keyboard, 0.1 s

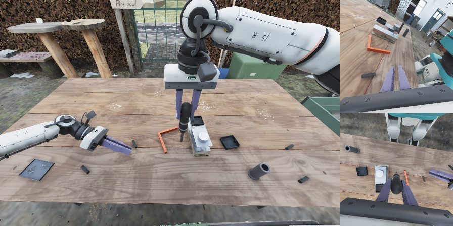R 52 289 270, 0 100 -1, -100 0 0, 33. L -187 487 237, 83 53 -15, 20 -54 -82, 14. Base. Head -3 46. Camera 581, 0 72 69, 100 0 0

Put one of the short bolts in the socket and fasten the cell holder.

R> d8 r4 w9 e2 x10 L> a16 s2 k5 q5 j3
